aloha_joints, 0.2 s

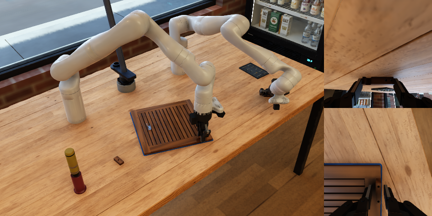R joints 37 57 6 64 -6 59 -143, 577 15 801, 0 0 -100, 92 -39 0, 25. L joints 5 73 21 51 13 88 46, 566 509 783, -51 47 -72, -68 -74 -1, 65. Camera 1337 -752 1770, -64 47 -61, 62 79 -4
[0.081, 1.272, 0.360, 0.894, 0.220, 1.529, 0.795, 0.76, 0.637, 0.999, 0.110, 1.125, -0.107, 1.025, -2.487, 0.30]

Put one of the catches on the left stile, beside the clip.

[0.081, 1.266, 0.360, 0.896, 0.221, 1.533, 0.797, 0.64, 0.634, 0.993, 0.104, 1.120, -0.101, 1.034, -2.492, 0.30]
